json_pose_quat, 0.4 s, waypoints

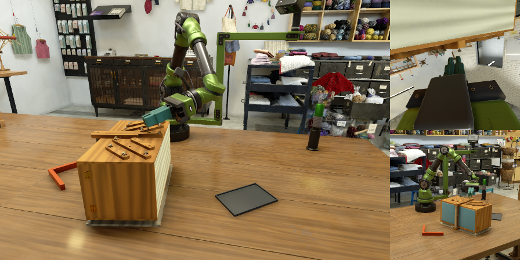R 451 78 217, 63 -72 -29, 75 66 1, 6. Camera 1021 324 400, -93 -19 -33, -21 98 1
{"arm": {"position": [0.451, 0.078, 0.217], "rotation": [0.542, 0.334, 0.732, -0.242], "gripper": 0.006}}

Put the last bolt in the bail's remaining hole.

{"arm": {"position": [0.451, 0.080, 0.215], "rotation": [0.542, 0.333, 0.733, -0.242], "gripper": 0.000}}
